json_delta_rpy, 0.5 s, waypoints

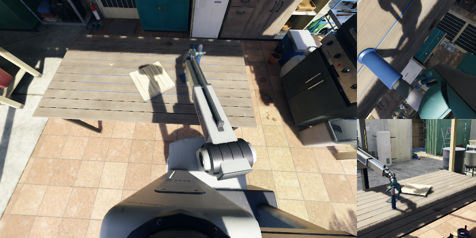R 929 21 154, 51 -83 -21, 81 55 -22, 93, tips 15 -10 122, 22 104 119, 4 105 123, -13 105 120, -28 101 98. Base. Camera 10 173 884, 36 1 -93, 3 -100 0

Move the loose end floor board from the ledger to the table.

{"arm": {"position": {"x": -8.2, "y": 12.5, "z": 0.8}, "rotation": {"roll": -0.5, "pitch": 0.0, "yaw": 0.8}, "thumb": {"thumb_x": 0.1, "thumb_y": 0.0, "thumb_z": 0.0}, "index": {"index_x": -0.1, "index_y": 0.4, "index_z": 0.4}, "middle": {"middle_x": 0.1, "middle_y": 0.2, "middle_z": 0.0}, "ring": {"ring_x": 0.1, "ring_y": 0.4, "ring_z": 0.1}, "little": {"little_x": 0.1, "little_y": 0.3, "little_z": 0.0}}, "base": {"forward": 0.2, "left": 0.0, "turn_left": 0.0}}
